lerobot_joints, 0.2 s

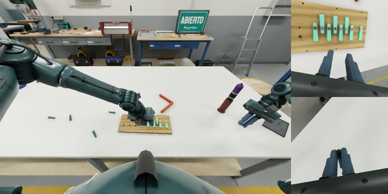R joints 45 70 -44 68 96 -98 28, 407 -502 95, -15 35 -92, 59 78 20, 10. L joints 104 19 -125 111 81 -36 -97, 408 -15 97, 15 -37 -92, -24 -92 33, 27. Torso joints 369. Base. Head 0 42. Camera 113 0 544, 74 0 -67, 0 -100 0
{"right_j1.pos": 44.5, "right_j2.pos": 70.2, "right_j3.pos": -44.2, "right_j4.pos": 68.2, "right_j5.pos": 95.7, "right_j6.pos": -97.8, "right_j7.pos": 28.3, "right_grip.pos": 9, "left_j1.pos": 104.4, "left_j2.pos": 19.2, "left_j3.pos": -124.5, "left_j4.pos": 110.8, "left_j5.pos": 81.3, "left_j6.pos": -36.4, "left_j7.pos": -96.8, "left_grip.pos": 25, "t1.pos": 369.0, "forward.pos": 0.0, "left.pos": 0.0, "turn_left.pos": 0.0, "pan.pos": 0.1, "tilt.pos": 42.0}

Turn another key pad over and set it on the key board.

{"right_j1.pos": 43.9, "right_j2.pos": 68.5, "right_j3.pos": -42.4, "right_j4.pos": 70.6, "right_j5.pos": 104.9, "right_j6.pos": -103.1, "right_j7.pos": 44.1, "right_grip.pos": 0, "left_j1.pos": 102.3, "left_j2.pos": 23.8, "left_j3.pos": -122.6, "left_j4.pos": 117.4, "left_j5.pos": 63.6, "left_j6.pos": -31.0, "left_j7.pos": -87.5, "left_grip.pos": 25, "t1.pos": 368.8, "forward.pos": 0.0, "left.pos": 0.1, "turn_left.pos": 0.0, "pan.pos": 0.2, "tilt.pos": 42.0}
